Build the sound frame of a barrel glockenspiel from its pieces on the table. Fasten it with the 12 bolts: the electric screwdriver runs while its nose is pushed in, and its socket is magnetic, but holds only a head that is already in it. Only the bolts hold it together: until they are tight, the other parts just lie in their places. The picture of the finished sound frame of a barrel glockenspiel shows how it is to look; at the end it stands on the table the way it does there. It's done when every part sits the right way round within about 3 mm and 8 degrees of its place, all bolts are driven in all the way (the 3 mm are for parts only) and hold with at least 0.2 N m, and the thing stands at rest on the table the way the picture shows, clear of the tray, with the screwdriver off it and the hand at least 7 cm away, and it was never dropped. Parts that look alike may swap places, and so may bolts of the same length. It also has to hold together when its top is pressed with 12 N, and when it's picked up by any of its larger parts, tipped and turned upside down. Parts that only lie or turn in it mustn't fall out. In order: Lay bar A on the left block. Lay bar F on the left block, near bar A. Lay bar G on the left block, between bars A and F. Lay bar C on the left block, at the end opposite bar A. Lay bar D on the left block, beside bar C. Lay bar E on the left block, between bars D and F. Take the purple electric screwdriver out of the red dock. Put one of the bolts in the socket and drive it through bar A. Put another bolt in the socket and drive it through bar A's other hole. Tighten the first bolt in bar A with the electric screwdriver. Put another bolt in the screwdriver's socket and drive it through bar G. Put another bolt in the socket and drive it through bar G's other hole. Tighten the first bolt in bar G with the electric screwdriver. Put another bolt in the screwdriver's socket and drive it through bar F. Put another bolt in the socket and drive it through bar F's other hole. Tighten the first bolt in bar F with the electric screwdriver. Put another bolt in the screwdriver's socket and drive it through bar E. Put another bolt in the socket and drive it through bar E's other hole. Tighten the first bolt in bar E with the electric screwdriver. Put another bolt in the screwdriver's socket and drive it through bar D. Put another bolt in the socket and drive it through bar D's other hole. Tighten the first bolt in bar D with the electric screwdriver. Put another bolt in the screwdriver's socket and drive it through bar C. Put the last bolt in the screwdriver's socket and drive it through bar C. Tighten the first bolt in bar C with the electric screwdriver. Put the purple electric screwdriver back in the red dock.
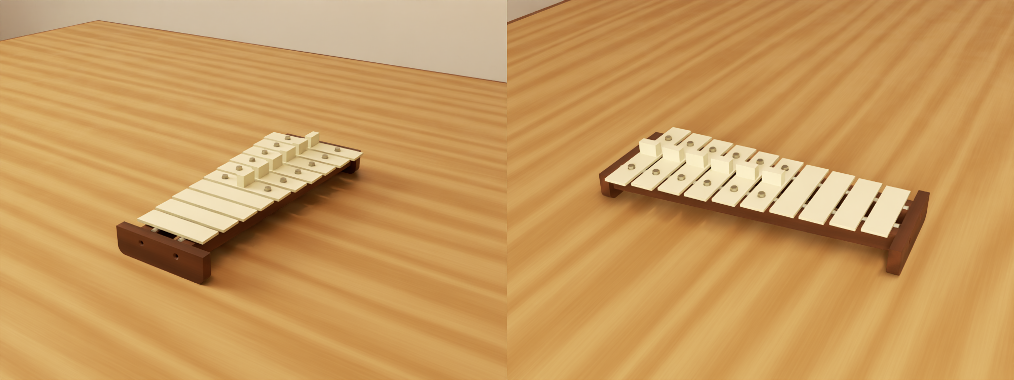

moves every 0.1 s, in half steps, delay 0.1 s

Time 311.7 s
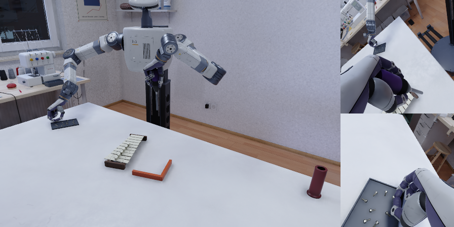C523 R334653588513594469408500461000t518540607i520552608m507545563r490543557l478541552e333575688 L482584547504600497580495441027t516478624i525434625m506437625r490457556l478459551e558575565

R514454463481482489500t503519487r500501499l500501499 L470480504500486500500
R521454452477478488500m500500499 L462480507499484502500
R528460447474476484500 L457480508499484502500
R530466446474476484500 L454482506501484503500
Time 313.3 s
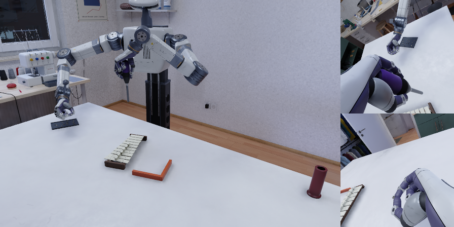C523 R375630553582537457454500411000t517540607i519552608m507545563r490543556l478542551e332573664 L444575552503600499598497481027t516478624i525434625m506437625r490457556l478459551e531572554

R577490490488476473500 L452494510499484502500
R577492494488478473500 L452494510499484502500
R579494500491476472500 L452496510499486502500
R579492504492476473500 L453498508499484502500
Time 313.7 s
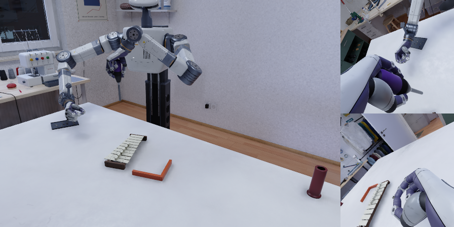C523 R392627552594516470470501405000t517540607i519552608m507545563r490543556l478542551e335577654 L433575554502600499600498492027t516478624i525435625m506437625r490457556l478459551e523571553

R582490508492476473500 L453500508501484503500
R584492513493478471500 L455500509501484503500
R576492511495480472500 L462502507499484502500
R570494511497480477500 L469502506497484501500
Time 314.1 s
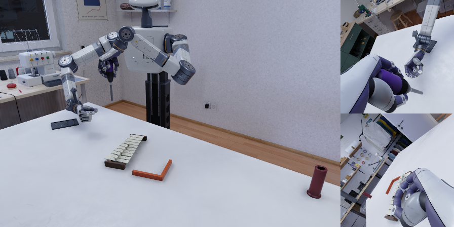C523 R410624555599494487487501401000t517540607i519552608m507545563r490543556l478542551e341583647 L424575555501600499600499504027t516478624i525435625m506437625r490457556l478459551e516571553

R555494509497484481500 L477500503499488502500
R542496508498488484500 L487500501500492500500
R533496506500492489500 L491500500500494500500t502468489
R525494502500496496500 L495500502500496500500
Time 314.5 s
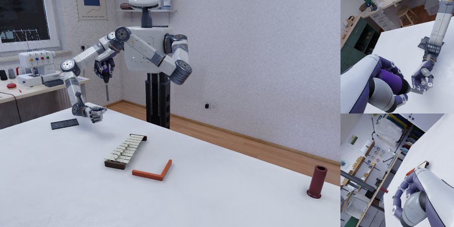C523 R420623557598483496496501400000t517540607i519552608m507545563r490543556l478542551e345587642 L420576555501600499599499512027t516478624i525435625m506437625r490457556l478459551e513571553

R517494501 L497500501
R509496500 L500500500
R504498500
hold
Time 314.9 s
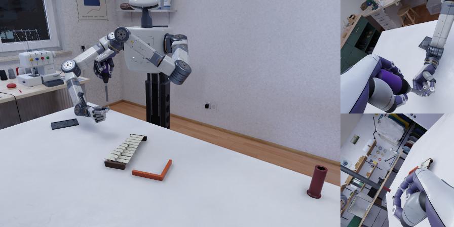C523 R422622557598482497497500400000t517540607i519552608m507545563r490543556l478542551e346587642 L419576555501600499599499512027t516478624i525435625m506437625r490457556l478459551e512571553

hold
Li496518494
hold
hold
hold
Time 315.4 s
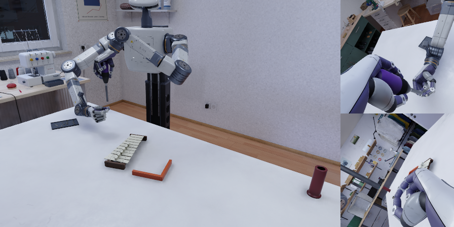C523 R422622557598483497497500400000t517540607i519552608m507545563r490543556l478542551e346587642 L419576555501600499599499512027t516478624i524434625m505437625r490457556l478459551e512571553

hold
hold
hold
hold
hold
hold
Lt502468489m500514494
hold
Ri504483487
hold
hold
hold
hold
hold
Lt502468489
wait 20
Rt504519486
hold
hold
hold
hold
hold
hold
Li497518493
hold
hold
Lt501468489
hold
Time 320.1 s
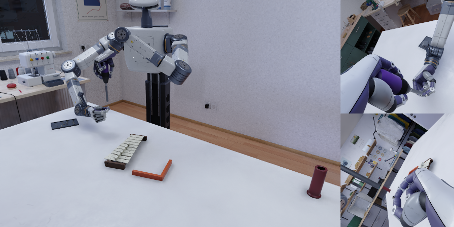C523 R422622557598483497497500400000t517540607i519552608m507545563r490543556l478542551e345587642 L419576555501600499599499512027t515478624i524435625m505437625r490457556l478459551e512571553

hold
Lt502468489
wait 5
Lt503468489
hold
hold
hold
hold
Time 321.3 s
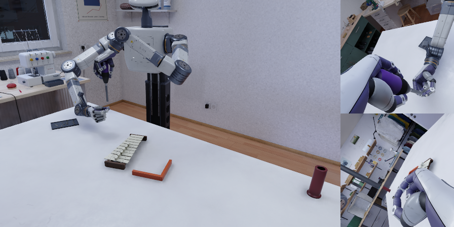C523 R422622557598483497497500400000t517540607i519552608m507545563r490543556l478542551e345587642 L419576555501600499599499512027t515478624i524435625m505437625r490457556l478459551e512571553

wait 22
Li497518493
hold
hold
hold
Lt503468488
hold
L501504503
L503512503
L505520504t504468489
L504526506
L502526505
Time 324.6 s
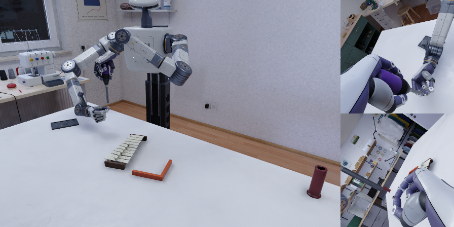C523 R422622557598483497497500400000t517540607i519552608m507545563r490543556l478542551e345587642 L420580556501600499599499512027t515478624i524435625m505437625r490457556l478459551e514574554

L501520503
L500512500
R500498500 L500506500
hold
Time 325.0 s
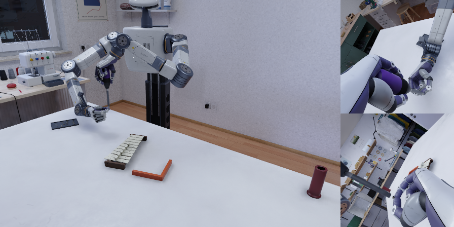C523 R422622557598483497497500400000t517540607i519552608m507545563r490543556l478542551e345587642 L420584556501600499599499512027t516478624i524435625m505437625r490457556l478459551e515576554

hold
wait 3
Li496519493
hold
Lt502467488
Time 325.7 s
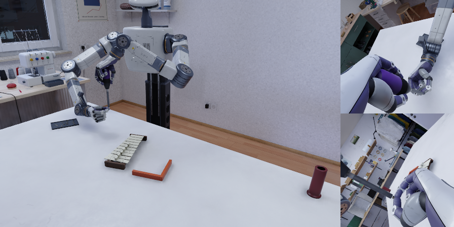C523 R422622557598483497497500400000t517540607i519552608m507545563r490543556l478542551e345587642 L420584556501600499599499512028t516478624i523434625m505437625r490457556l478459551e515576554

Li498518494
hold
hold
Li497519493
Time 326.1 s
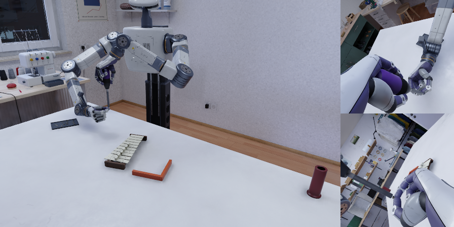C523 R422622557598483497497500400000t517540607i519552608m507545563r490543556l478542551e345587642 L420584556501600499599499512027t515478624i524434625m505437625r490457556l478459551e515576554

hold
hold
hold
Ri504483488
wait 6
L502500501
hold
L502500501
hold
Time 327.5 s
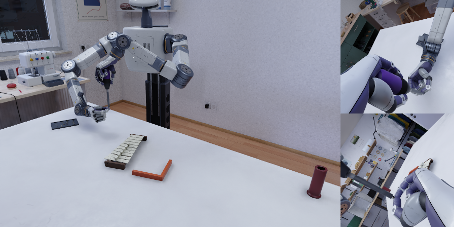C523 R422622556598483497497500400000t517540607i519552608m507545563r490543556l478542551e345587642 L420585556501600499599499512027t515478624i523434625m505437625r490457556l478459551e515576554

L500500500
hold
L500500500
hold
L500500500
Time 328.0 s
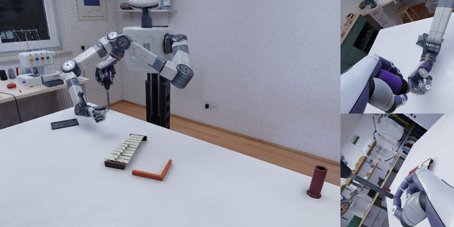C523 R422622557598483497497500400000t517540607i519552608m507545563r490543556l478542551e345587642 L420585556501600499599499512027t515478624i523434625m505437625r490457556l478459551e515576554

hold
L500498500
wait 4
Lm501514493
hold
Lt502468489
L501498503m499514494
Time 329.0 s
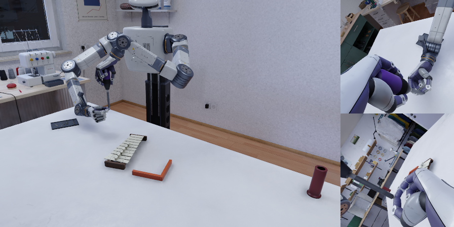C523 R422622557598482497497500400000t517540607i519552608m507545563r490543556l478542551e345587642 L420585556501600499599499512028t515478624i523435625m507436625r490457556l478459551e515576554

hold
Li497518494
hold
Rt505519485 L500498500
Lm500515493
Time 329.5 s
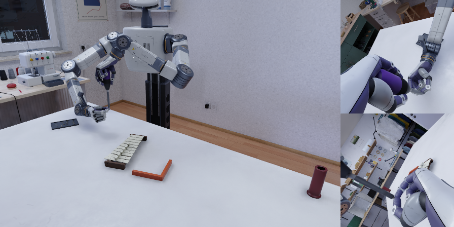C523 R422622557598482497497500400000t517540607i519552608m507545563r490543556l478542551e345587642 L420585556501600499599499512028t515478624i523434625m506436625r490457556l478459551e515576554

hold
hold
hold
Lm499514494
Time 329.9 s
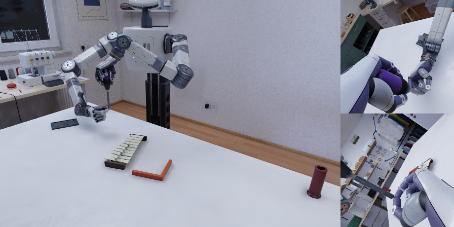C523 R422622557598482497497500400000t518540607i519551608m507545563r490543556l478542551e345587642 L420585556501600499599499512028t515478624i523434625m507436625r490457556l478459551e515576554

hold
hold
Lm500515493
hold
hold
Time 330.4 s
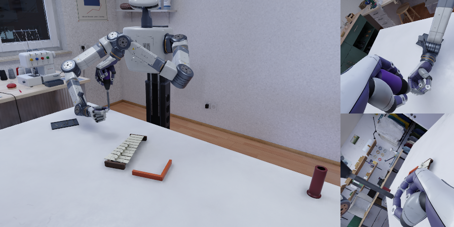C523 R422622557598482497497500400000t518540607i519551608m507545563r490543556l478542551e345587642 L420585556501600499599499512028t515478624i523434625m506436625r490457556l478459551e515576554

L500500500
Lm499514494
L502500501
hold
L503500503
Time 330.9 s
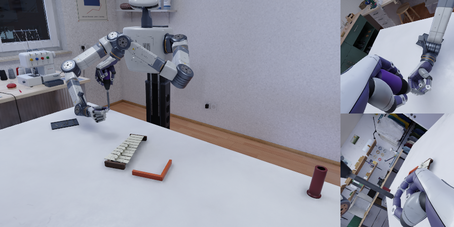C523 R422622557598483497497500400000t518540607i519551608m507545563r490543556l478542551e345587642 L420585556501600499599499512028t515478624i523434625m506436625r490457556l478459551e516576554

L500500504500496500500m500515493
L498500504500494500500
L497500501500490500500
L498498499500488500500
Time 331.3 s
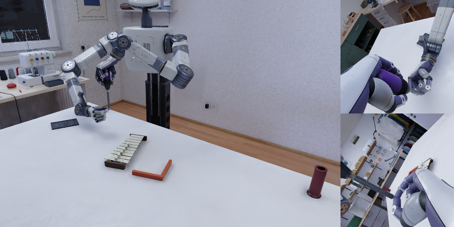C523 R422622557598483497497500400000t518540607i519551608m507545563r490543556l478542551e346587642 L420585557501600499599499516028t514478624i523435625m507436625r490457556l478459551e515577554

L498498499500484500500m499514494
L499500497500480500500
L501500498500476500500t503467489
L504500500500472500500
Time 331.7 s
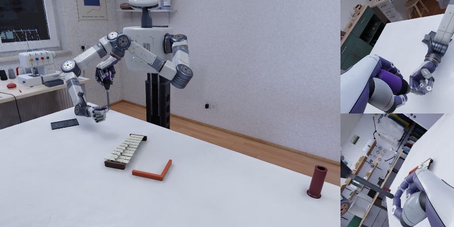C523 R422622556598482496497500400000t518540607i519551608m507545563r490543556l478542551e345587642 L420585556501600499596499529028t514478624i523435625m507436625r490457556l478459551e515576554

L504500502500468500500
L502498501500464500500
L499498502500466500500
L500500500500468500500t504467489m499515493
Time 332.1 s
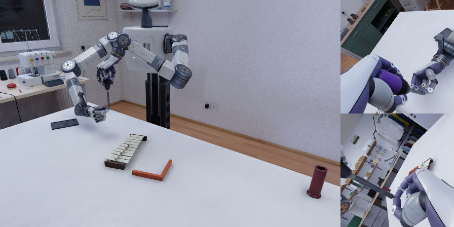C523 R422622557598482497497500400000t518540607i519551608m507545563r490543556l478542551e346587642 L421585556501600499586500551028t514478624i523435625m507436625r490457556l478459551e512576555

L500500500498474499500
L499500502498482499500
L501500503500488500500
L502500501
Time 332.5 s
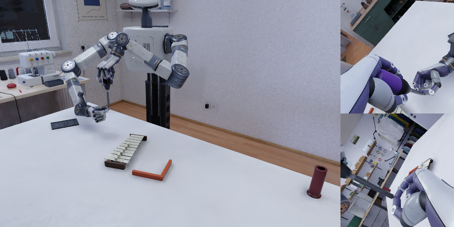C523 R422622557598482497497500400000t518540607i519551608m507545563r490543556l478542551e346587642 L421585556501600499576500565028t515478624i523435625m507436625r490457556l478459551e510576555

Rt504520485
L500500500
hold
Li498517494
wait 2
Lm498515493
hold
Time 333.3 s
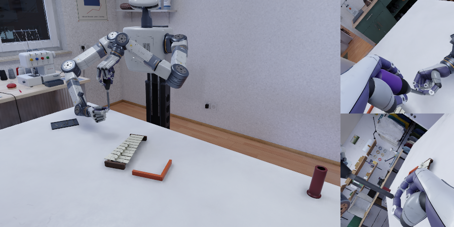C523 R422622557598482497497500400000t518540607i519551608m507545563r490543556l478542551e345587642 L421585556501600499575500566028t515478624i523435625m507436625r490457556l478459551e510576555

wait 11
L500500500
hold
L502500501
hold
L501500503
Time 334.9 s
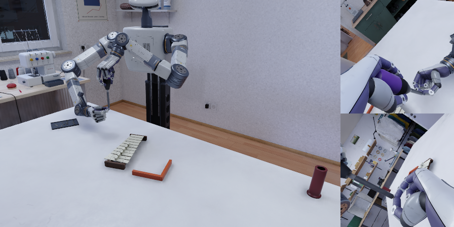C523 R422622557598482497497500400000t518540607i519551608m507545563r490543556l478542551e346587642 L421585556501600499575500566028t515478624i523435625m506436625r490457556l478459551e510576555

L498500504501498498500
L497500503501494498500
L497500501500490500500
L498500499500488500500
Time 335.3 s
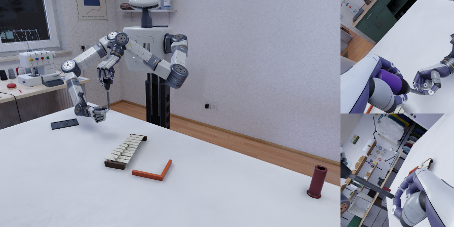C523 R422622557598482497497500400000t518540607i519551608m507545563r490543556l478542551e345587642 L421585557502600499573499568028t515478624i523435625m505436625r490457556l478459551e508576555

L499500497500484500500
L500500496500480500500
L501498498500476500500e490490498
L502498501500472500500e492476494
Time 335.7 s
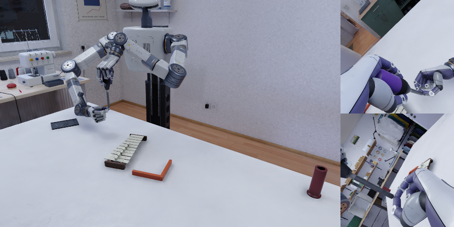C523 R422622556598482497497500400000t518540607i519552608m507545563r490543556l478542551e346587642 L420585556502600500564499577027t515478624i523435625m505437625r490457556l478459551e506575555

L504500502497468501500e489468491
L503500503497464501500e484466491
Rt503519485 L501498503500464500500e480464491
L499496502500468500500e481462494
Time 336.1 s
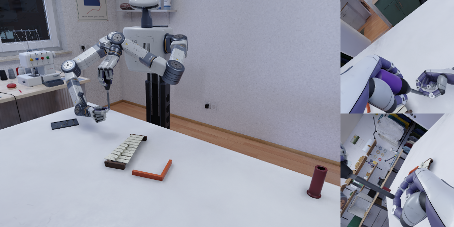C523 R422622556598482497497500400000t518540607i519551608m507545563r490543556l478542551e345587642 L421586556501600500543500590027t515478624i523435625m505437625r490457556l478459551e503568553

L499498502498476499500e485468495
L500496500498482499500e488474497
L500498500500488500500
L500498500500494500500
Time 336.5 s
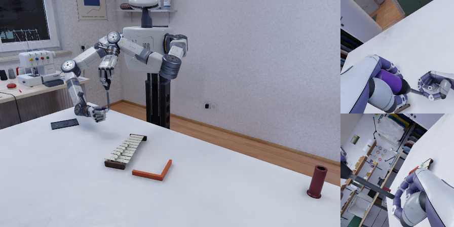C523 R422622556598482497497500400000t518540607i519551608m507545563r490543556l478542551e346587642 L421585557502600500527500596027t515478624i523435625m505437625r490457556l478459551e500563552

L500498500
hold
Ri504484488
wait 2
Rt503516488i503487491
Rt502512491i502491494r500500499
Rt501509494i501494497
Rt501507495i501496498
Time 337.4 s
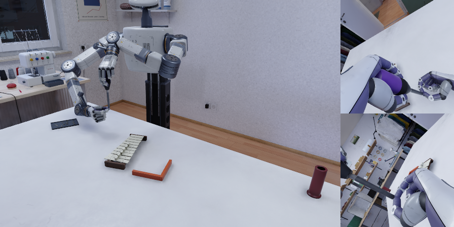C523 R422622556598482497497500400000t518540607i519551608m507545563r490543556l478542551e345587642 L421586557502600500525500597027t515478624i523435625m505437625r490457556l478459551e500563552

Rt501506496i500497499
R499502502t501504497m500500501r500500501
R499506502t500503498i500498499m500499502r500499502l501499501
R501510503m500499503r500499503l501499502
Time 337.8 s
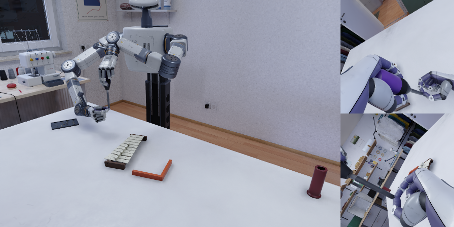C523 R422622557598482497497500400000t518540607i519552609m507545563r490543556l478542551e346587642 L421586557502600500525500597027t515478624i523435625m505437625r490457556l478459551e500563552

R502510501t500502498m500499504r500499503l501498503
R500510500m500500504r500499503l500499503
R500512500t499500500m500500504r500499503l500499503
R500512500t499500500r500499503
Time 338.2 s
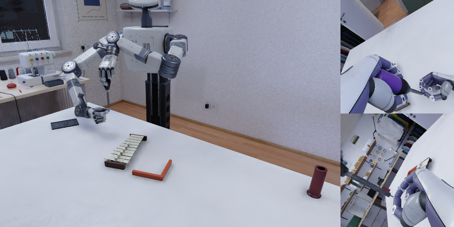C523 R422625557598482497497500400000t518541606i519551608m507544568r490541560l478540555e347589641 L421585556502600500525500597027t515478624i523435625m505437625r490457556l478459551e500563552

R500508500m499500503l501499502
R500504500r500500502
Rl500500502 Lt503467488
Rm500500501r500500501l500500501
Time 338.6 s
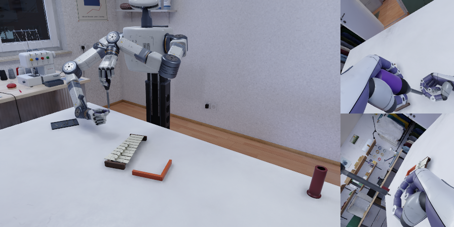C523 R422626557598482497497500400000t517541606i519551608m506544570r490541563l479539557e347589641 L421585556502600500525500597027t515478624i523435625m505437625r490457556l478459551e500563552

Rm500500501
Ri500499499
Rm500500501r500500501
hold
Rm500500501
Rl500500501
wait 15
Lt502467488
hold
hold
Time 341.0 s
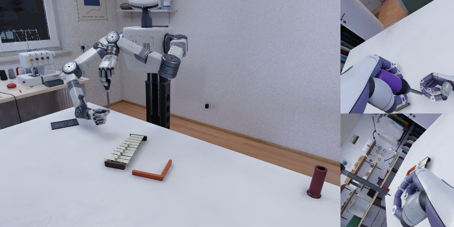C523 R422626557598483497497500400000t517541606i519551608m506543572r490541564l479539558e347589641 L421585556502600500525500597027t515478624i523435625m505437625r490457556l478459551e500563552

hold
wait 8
R491500500t501502499i501497498 L503498497e508490497
R461500500500504504500t502508495i502491494m500500499r500500499l500500498 L511498485500502500500e524476491
R436500501500508511500t502511494i502489493m500500497r500500497 L520500469500504500500t503467488e543466486
